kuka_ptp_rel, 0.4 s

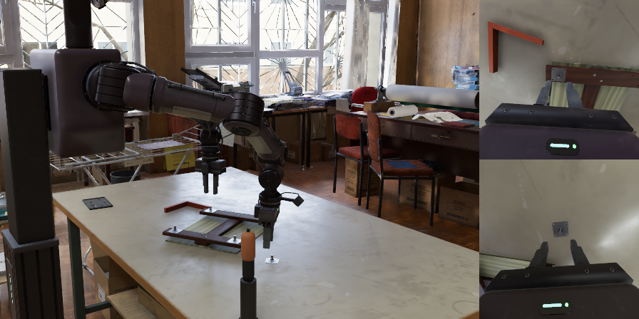R joints 78 31 -111 70 -56 2 -3, 540 -192 65, 2 9 -100, -72 -69 -7, 44. L joints 86 25 -122 54 -60 15 -25, 603 262 111, 0 0 -100, 51 -86 0, 29. Torso joints 816. Base. Camera -374 -1425 651, 54 82 -21, 84 -55 0

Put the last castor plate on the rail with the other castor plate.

R: PTP_REL {A1 -1.07, A2 -5.24, A3 -2.00, A4 -7.31, A5 -1.76, A6 0.35, A7 -1.58}
L: PTP_REL {A1 0.03, A2 0.06, A3 0.02, A4 0.13, A5 -0.01, A6 -0.07, A7 0.04}
